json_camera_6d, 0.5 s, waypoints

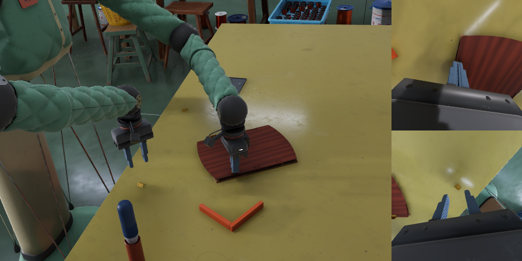R -176 90 1355, 9 84 54, -87 33 -36, 38. L 123 118 1395, 9 84 53, -27 -50 82, 0. Camera 1655, -9 -84 -54
{"right": {"position": [-0.176, 0.090, 1.355], "rotation": [0.483, 0.434, -0.761, -0.871, 0.331, -0.364], "gripper": 0.038}, "left": {"position": [0.123, 0.118, 1.395], "rotation": [-0.958, 0.217, -0.187, -0.273, -0.496, 0.824], "gripper": 0.000}}

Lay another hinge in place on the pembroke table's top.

{"right": {"position": [-0.176, 0.090, 1.355], "rotation": [0.483, 0.434, -0.761, -0.871, 0.331, -0.363], "gripper": 0.038}, "left": {"position": [0.123, 0.119, 1.396], "rotation": [-0.958, 0.217, -0.187, -0.273, -0.495, 0.825], "gripper": 0.000}}
